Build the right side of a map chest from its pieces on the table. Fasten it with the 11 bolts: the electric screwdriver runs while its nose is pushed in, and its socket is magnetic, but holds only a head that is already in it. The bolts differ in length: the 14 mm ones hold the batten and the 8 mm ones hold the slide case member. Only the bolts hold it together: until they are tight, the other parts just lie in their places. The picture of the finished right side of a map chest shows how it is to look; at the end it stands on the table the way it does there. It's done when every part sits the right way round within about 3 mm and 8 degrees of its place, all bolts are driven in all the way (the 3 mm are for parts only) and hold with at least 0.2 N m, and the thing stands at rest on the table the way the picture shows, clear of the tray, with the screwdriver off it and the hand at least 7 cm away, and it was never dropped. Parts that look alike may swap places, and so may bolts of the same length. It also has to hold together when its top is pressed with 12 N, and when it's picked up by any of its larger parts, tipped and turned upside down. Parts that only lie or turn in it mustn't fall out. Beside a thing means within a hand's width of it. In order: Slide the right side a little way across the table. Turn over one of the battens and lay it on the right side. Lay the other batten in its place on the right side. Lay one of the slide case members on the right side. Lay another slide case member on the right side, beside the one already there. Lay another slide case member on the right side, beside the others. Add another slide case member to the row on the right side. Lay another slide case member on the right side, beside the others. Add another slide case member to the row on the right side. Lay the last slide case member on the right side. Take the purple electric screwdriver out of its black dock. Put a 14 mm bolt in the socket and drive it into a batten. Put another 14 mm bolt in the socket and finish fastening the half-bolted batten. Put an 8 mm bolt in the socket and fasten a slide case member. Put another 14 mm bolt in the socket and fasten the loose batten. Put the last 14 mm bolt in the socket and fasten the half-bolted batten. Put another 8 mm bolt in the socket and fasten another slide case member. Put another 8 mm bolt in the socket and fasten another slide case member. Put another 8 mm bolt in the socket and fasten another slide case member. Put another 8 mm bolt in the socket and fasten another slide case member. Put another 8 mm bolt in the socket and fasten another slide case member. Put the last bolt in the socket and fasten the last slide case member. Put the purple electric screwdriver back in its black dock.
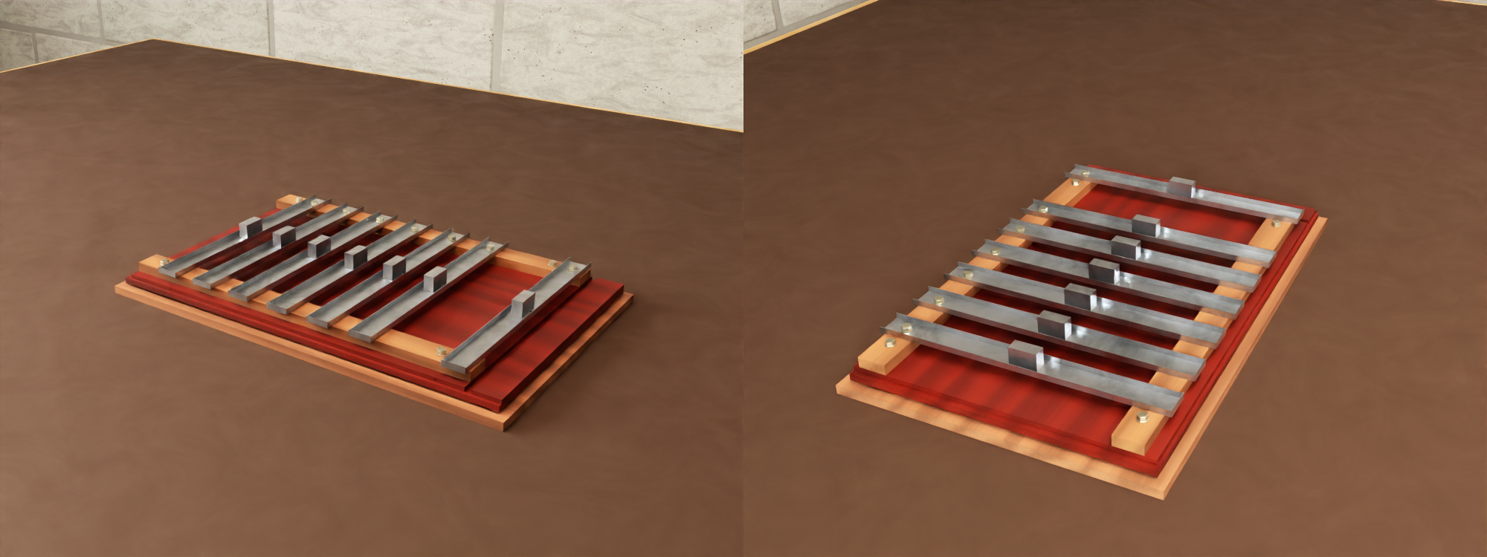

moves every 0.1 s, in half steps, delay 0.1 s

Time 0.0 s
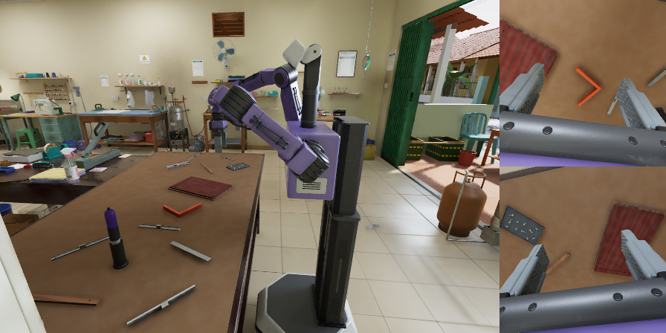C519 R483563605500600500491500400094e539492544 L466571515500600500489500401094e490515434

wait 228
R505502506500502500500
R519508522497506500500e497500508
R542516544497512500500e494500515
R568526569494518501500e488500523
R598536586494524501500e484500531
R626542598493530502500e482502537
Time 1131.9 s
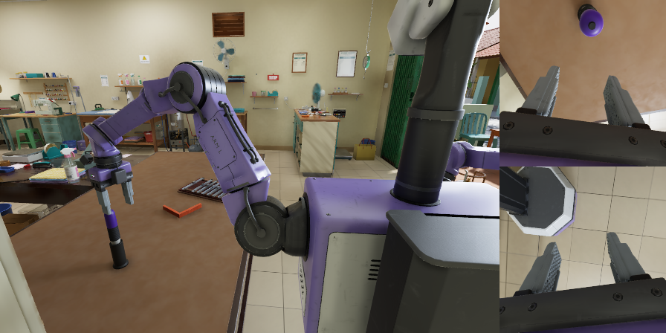C519 R629601421459591493481499598060e696543353 L401587409501600501552499585058e473503376

hold
hold
hold
hold
hold
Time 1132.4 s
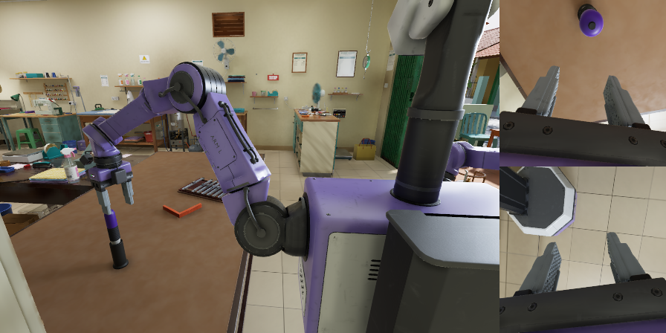C519 R629601421459591493481499598060e696543353 L401587409501600501552499585058e473503376

done
